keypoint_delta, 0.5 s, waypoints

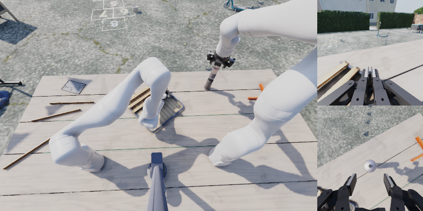R 334 558 618, 20 91 37, 88 0 -47, 63. L 42 767 605, 31 28 91, 95 0 -32, 6. Camera 811, 0 85 52, 100 0 0

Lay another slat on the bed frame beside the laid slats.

L500492500503499499494499502
